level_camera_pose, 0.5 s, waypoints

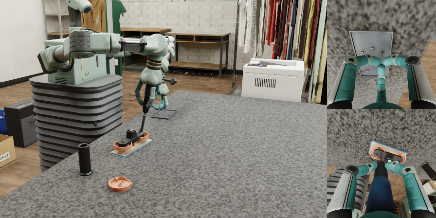R -67 371 1279, -18 98 4, -66 -9 -74, 22, tips 0 -19 146, 15 9 146, -18 10 146. L -20 526 1687, 0 100 0, -98 0 -17, 6, tips 0 11 132, 10 -6 133, -9 -6 132. Base. Camera 555, 0 30 96, 100 0 0
R483593570482598504434491426022t500500500i500500500m500500500 L495631672500600500402500483006t500500500i500500500m500500500 B500500500

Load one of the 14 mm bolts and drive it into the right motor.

R483593570481598504434491426008t500523487i472483480m531479475 Lm500501500
